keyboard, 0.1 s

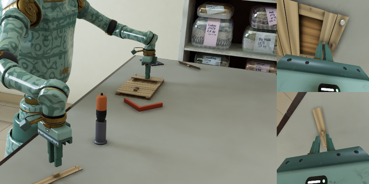R -215 582 953, 0 100 -1, -70 0 71, 20. L 87 608 1922, 1 100 0, 29 0 96, 7. Base. Camera 643, 2 34 94, 100 -6 0

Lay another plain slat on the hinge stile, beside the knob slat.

L> w1 x7
